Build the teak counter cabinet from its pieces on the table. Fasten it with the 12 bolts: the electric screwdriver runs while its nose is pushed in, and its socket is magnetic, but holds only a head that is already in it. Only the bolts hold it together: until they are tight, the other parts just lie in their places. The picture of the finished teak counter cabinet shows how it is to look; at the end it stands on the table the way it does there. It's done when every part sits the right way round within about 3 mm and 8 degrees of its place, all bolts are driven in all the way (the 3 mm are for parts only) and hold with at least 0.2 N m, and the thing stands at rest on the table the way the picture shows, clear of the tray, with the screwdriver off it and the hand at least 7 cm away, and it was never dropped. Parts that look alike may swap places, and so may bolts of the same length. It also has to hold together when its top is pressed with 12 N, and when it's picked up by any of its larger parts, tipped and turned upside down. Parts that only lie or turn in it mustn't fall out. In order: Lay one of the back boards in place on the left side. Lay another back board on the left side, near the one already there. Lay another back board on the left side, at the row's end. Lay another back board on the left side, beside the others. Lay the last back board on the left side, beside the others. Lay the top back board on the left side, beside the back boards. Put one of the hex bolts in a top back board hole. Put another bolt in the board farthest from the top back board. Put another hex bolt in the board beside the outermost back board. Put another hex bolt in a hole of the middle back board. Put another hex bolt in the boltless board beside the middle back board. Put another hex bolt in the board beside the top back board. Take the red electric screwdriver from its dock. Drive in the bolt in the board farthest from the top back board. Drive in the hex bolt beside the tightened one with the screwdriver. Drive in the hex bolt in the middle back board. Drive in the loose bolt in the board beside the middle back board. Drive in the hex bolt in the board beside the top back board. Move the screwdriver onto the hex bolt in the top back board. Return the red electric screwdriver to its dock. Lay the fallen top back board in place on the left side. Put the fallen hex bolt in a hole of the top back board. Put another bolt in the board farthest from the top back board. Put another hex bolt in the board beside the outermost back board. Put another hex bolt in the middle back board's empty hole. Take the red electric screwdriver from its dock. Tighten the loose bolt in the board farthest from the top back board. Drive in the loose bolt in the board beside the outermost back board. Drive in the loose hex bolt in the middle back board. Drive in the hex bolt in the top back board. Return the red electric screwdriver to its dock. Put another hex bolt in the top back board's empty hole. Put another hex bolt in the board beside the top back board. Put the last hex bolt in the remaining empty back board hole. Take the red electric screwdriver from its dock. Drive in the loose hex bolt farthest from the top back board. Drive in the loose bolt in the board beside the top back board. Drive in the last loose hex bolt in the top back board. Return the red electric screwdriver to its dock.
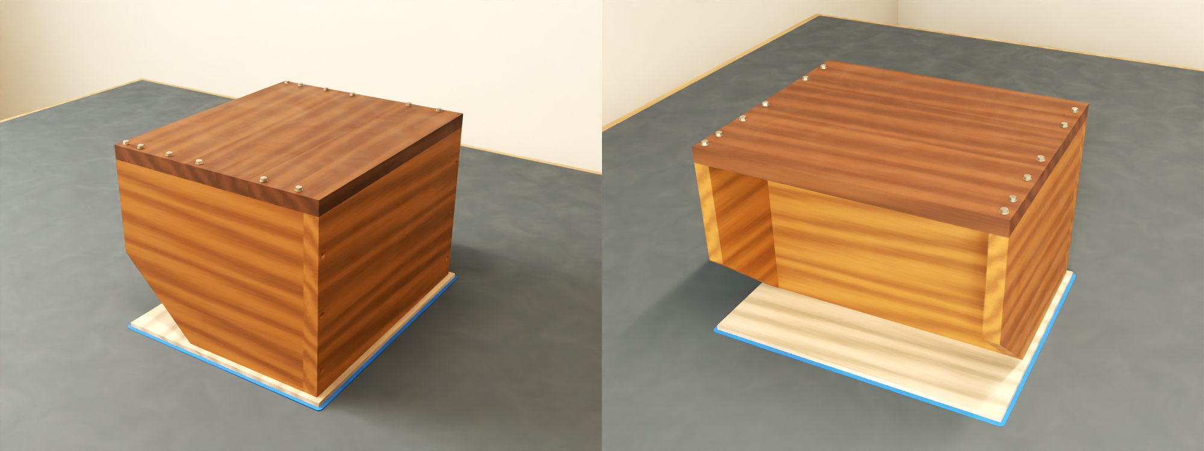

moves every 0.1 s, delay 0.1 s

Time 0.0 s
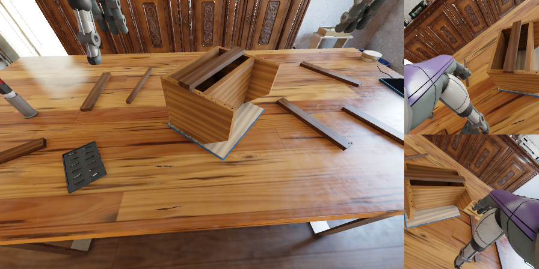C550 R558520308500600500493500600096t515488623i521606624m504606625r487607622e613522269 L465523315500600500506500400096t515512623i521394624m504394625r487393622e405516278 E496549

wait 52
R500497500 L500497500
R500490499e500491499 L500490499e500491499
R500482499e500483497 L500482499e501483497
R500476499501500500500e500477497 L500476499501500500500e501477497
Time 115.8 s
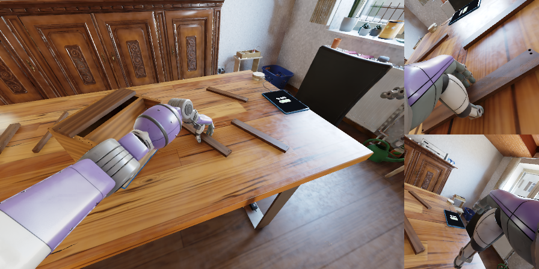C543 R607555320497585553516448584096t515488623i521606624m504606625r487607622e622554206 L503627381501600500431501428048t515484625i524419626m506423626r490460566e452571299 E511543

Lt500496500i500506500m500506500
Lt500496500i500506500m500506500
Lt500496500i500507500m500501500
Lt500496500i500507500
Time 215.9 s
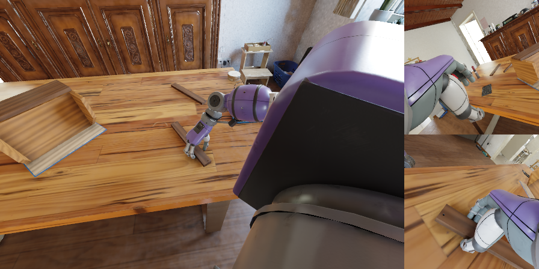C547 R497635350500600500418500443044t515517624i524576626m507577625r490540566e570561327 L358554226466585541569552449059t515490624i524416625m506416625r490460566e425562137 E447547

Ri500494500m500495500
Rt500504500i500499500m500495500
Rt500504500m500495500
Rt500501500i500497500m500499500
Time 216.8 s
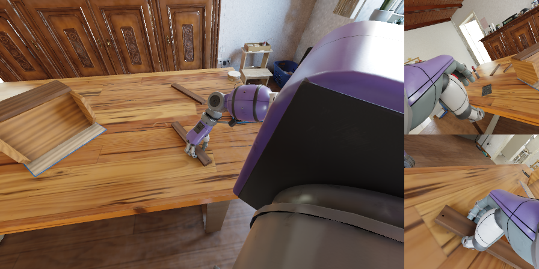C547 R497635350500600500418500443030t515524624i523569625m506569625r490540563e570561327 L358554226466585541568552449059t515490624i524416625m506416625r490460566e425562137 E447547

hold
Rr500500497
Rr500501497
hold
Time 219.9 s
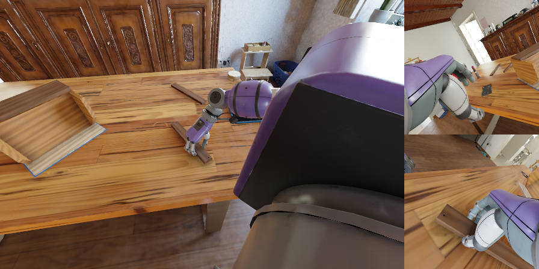C547 R497630350500600500417500444030t514524624i524569625m505569625r490543556e572557328 L358554226466585541568552449059t515490624i524416625m506416625r490460566e425562137 E447547

R483474487496502507500t504536486
R472479480493504510500
R465485475492505511500
R461486473491504512500
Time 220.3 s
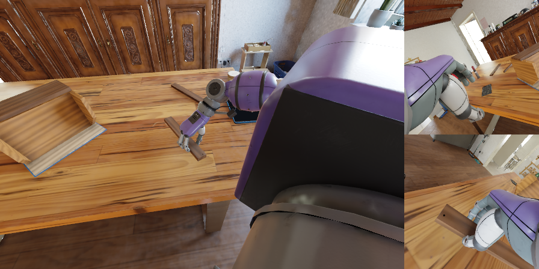C547 R489619344491599494416489447030t514524624i524569625m506569625r490543556e573553328 L358554226466585541568552449059t515490624i524416625m506416625r490460566e425562137 E447547

R461486473491503512500e490520498
R461485473492501510500
R461485474493500508500
R462484474493499507500t505536486
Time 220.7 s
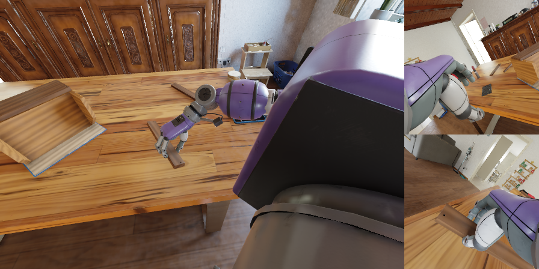C547 R471612331475595482417469453030t514524624i524569625m506569625r490543556e569562327 L358554226466585541569552449059t515490624i524416625m506416625r490460566e425562137 E447547

R461483474493498506500
R461483475495497504500
R459483475496497502500
R459482476497497500500
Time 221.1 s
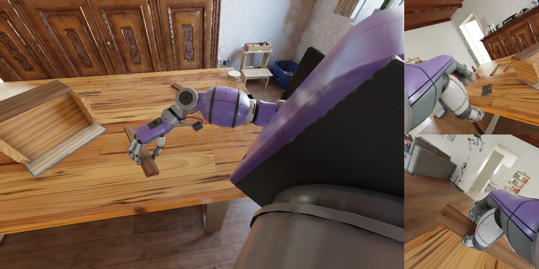C547 R454605320468590472422458454030t515523624i524569625m506569625r490543556e557571327 L358554226466585541569552449059t515490624i524416625m506416625r490460566e424562137 E447547

R459480476498497499500e460505505
R460480476500498499500
R460479476501499497500
R460479476502500495500
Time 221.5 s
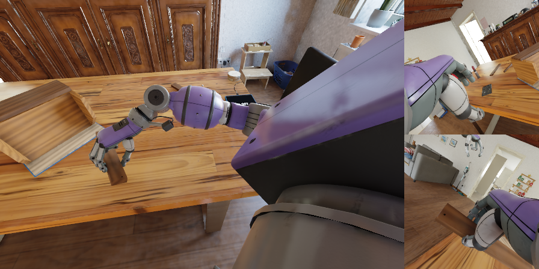C547 R436597309471590468423458452030t515523624i524569625m506569625r490543556e539575329 L358554226466585541569552449059t515490624i524416625m506416625r490460566e425562137 E447547

R461478477504500495500
R461477476505501494500t503536486
R461476477506503493500
R459474478508504493500
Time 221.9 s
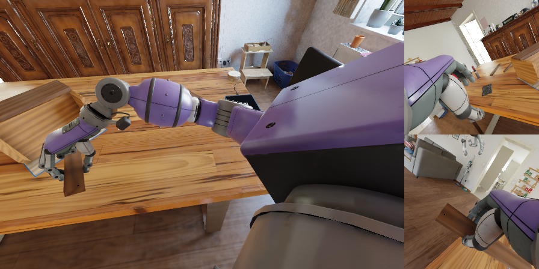C547 R419588298479594472420467450030t515523624i524569625m506569625r490543556e517572329 L358554226466585541569552449059t515490624i524416625m506416625r490460566e425562137 E447547

R460474479509505493500
R459473479509507492500
R460473480510508492500
R463474480511509492500
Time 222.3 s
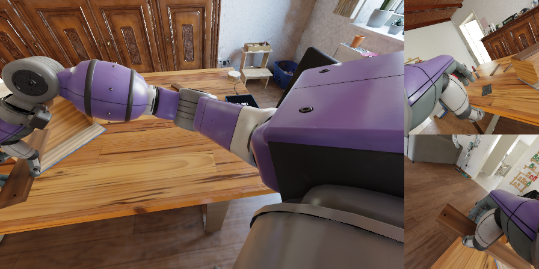C547 R401577289490598485413484454030t514523624i524568625m506569625r490543556e493560325 L358554226466585541569552449059t515490624i524416625m506416625r490460566e425562137 E447547

R468477483510508493500
R478484489507505496500
R488491494504503498500
hold
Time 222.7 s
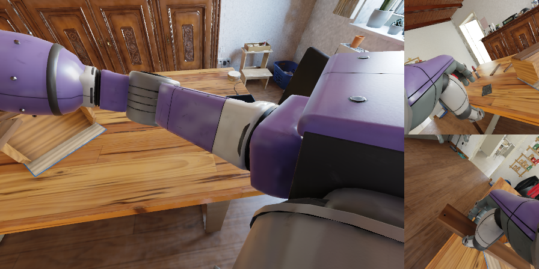C547 R388567283500600499407499462030t514523624i524568625m506569625r490543556e476546315 L358554226466585541569552449059t515490624i524416625m506416625r490460566e425562137 E447547

R499499500
hold
hold
hold
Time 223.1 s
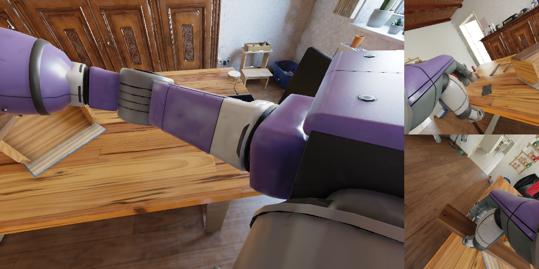C547 R387566282501600500407500463030t514523624i524568625m506569625r490543556e474545313 L358554226466585541568552449059t515490624i524416625m506416625r490460566e425562137 E447547

Rt505536485
B501501499
B502503497
Rt505536486 B502505496
B503507495
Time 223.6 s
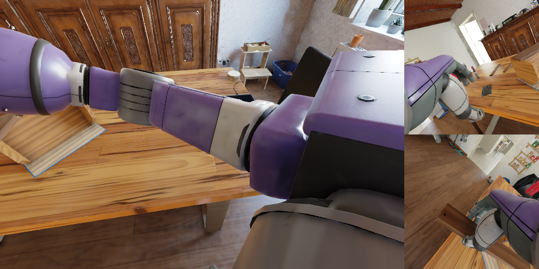C547 R387566282500600500407500463030t514523624i524568625m506569625r490543556e474545313 L358554226466585541568552449059t515490624i524416625m506416625r490460566e425562136 E447547

B504509493
B506511492
B506513491
B507514489
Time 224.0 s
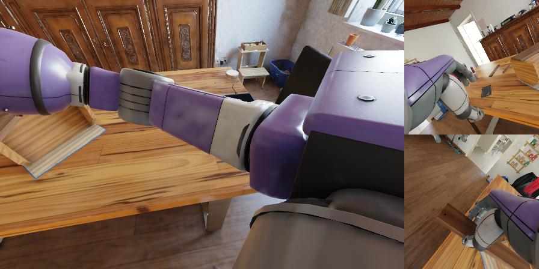C547 R387566282500600500407500463030t515523624i524568625m506569625r490543556e474545313 L358554226466585541569552449059t515490624i524416625m506416625r490460566e425562137 E447547

B508516487
B509517486
B510519485
B511521484
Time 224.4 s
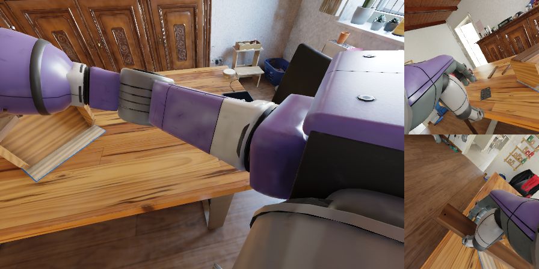C547 R387566282500600500407500463030t515523624i524568625m506569625r490543556e475545313 L358554226466585541569552449059t515490624i524416625m506416625r490460566e426562137 E447547

B511522483
B512524482
B513525481
R500500500 B514527479
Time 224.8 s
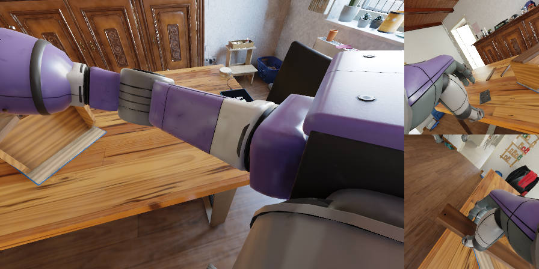C547 R387566282500600500407500463030t515523624i524568625m506569625r490543556e475545314 L358554226466585541568552449059t515490624i524416625m506416625r490460566e426562137 E447547

B515528477
B515529477
B515530477
B516532475
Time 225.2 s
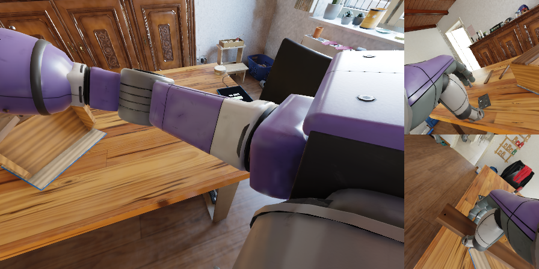C547 R387566282500600500407500463030t515523624i524568625m506569625r490543556e475545314 L358554226466585541569552449059t515490624i524416625m506416625r490460566e427562137 E447547

B517533474
B518534474
B519535473
B519535473
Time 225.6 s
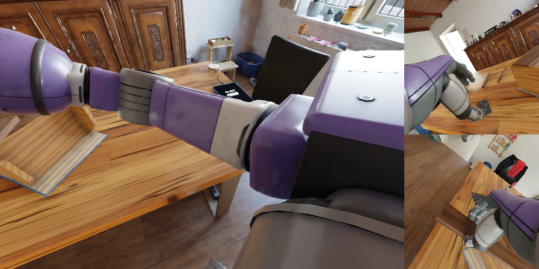C547 R387566282500600500407500463030t515523624i524568625m506569625r490543556e475545314 L358554226466585541569552449059t515490624i524416625m506416625r490460566e427562137 E447547

B519536471
B519536471
B520538470
B520539470
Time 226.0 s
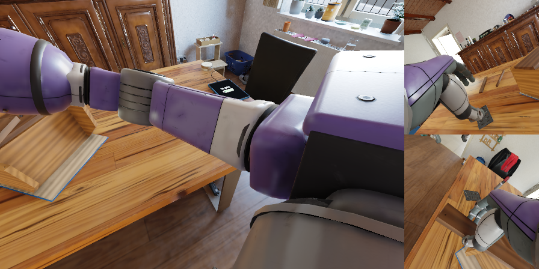C547 R387566282500600500407500463030t515523624i524568625m506569625r490543556e475545314 L358554226466585541568552449059t515490624i524416625m506416625r490460566e427562137 E447547

B520538470
B521540469
B520539470
B521539469
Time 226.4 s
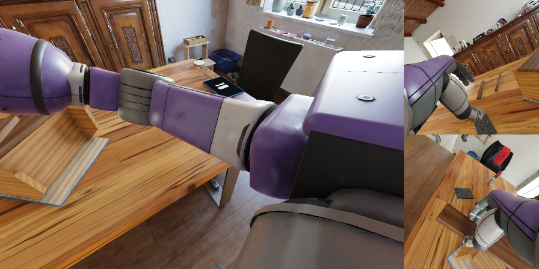C547 R387566282500600500407500463030t515523624i524568625m506569625r490543556e475545314 L358554226466585541569552449059t515490624i524416625m506416625r490460566e428562137 E447547

B521540468
B521540469
B521539469
B521539469
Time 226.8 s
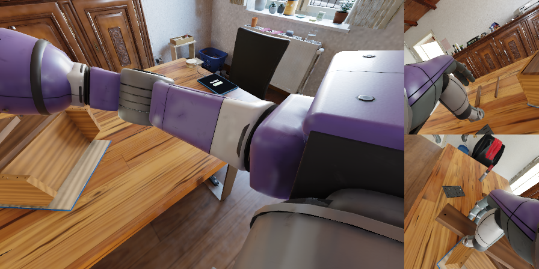C547 R387567282500600500407500463030t515523624i524568625m506569625r490543556e476545314 L358554226466585541569552449059t515490624i524416625m506416625r490460566e428562137 E447547

B521540468
B521540469
B520539470
B520538470
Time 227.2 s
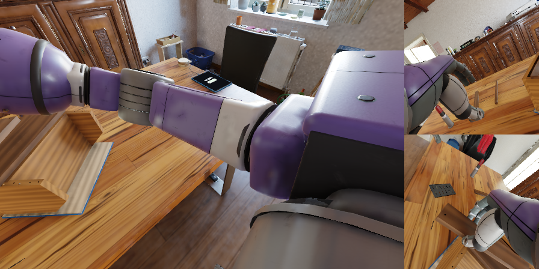C547 R387566282500600500407500463030t515523624i524568625m506569625r490543556e475545314 L358554226466585541569552449059t515490624i524416625m506416625r490460566e428562137 E447547

B520537471
B520538470
B519537471
B519537472
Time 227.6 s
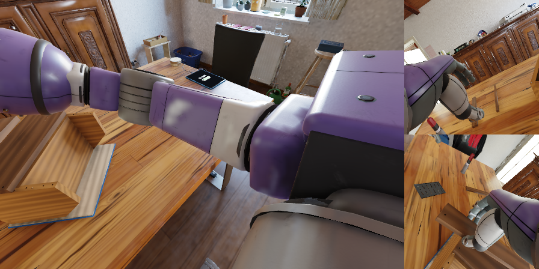C547 R387566282500600500407500463030t515523624i524568625m506569625r490543556e475545314 L358554226466585541569552449059t515490624i524416625m506416625r490460566e428562137 E447547

B518535473
B518534473
B518533474
B517532475
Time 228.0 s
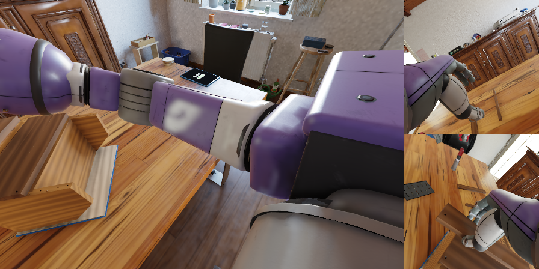C547 R387566282500600500407500463030t515523624i524568625m506569625r490543556e475545314 L358554226466585541569552449059t515490624i524416625m506416625r490460566e427562137 E447547

B516532475
Rt504536486 B515530476
Ri497479493 B515528478
B514527479
